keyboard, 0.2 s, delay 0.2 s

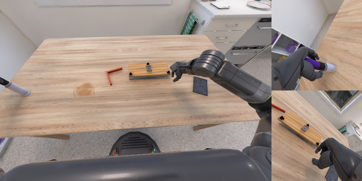R 224 410 345, 0 100 0, -6 0 100, 10, tips 15 29 124, 15 64 125, 6 44 74, -10 40 66, -21 39 59. L -756 394 319, 4 100 -8, 90 -8 -42, 42, tips 15 -18 124, 24 -75 125, 6 -75 125, -10 -40 66, -21 -40 59. Base. Head -3 53. Camera 553, 0 85 53, 100 -1 0

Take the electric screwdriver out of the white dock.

L> d2 x30 ring 0 0 -2 little 1 -1 -1
